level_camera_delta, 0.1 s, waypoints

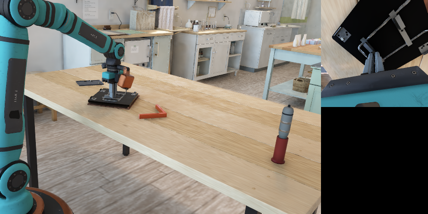R -206 489 1570, 0 100 0, 59 0 81, 6. Base. Camera 1297, 2 32 95, 100 -7 0

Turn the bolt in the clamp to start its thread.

R500502500500500500514 B500500500
